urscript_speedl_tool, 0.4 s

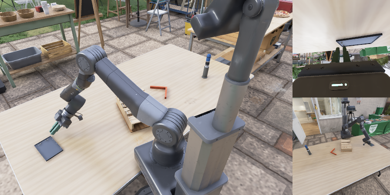R -537 839 775, -64 62 -45, 59 2 -81, 10. Base. Camera 1645, 0 61 79, 100 0 0

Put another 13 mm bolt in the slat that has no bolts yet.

speedl(in_tool([-0.006, 0.004, 0.078, -0.02, 0.01, 0.03]), a=5)
rq_move(232)
set_base([0.000, 0.000, 0.000])
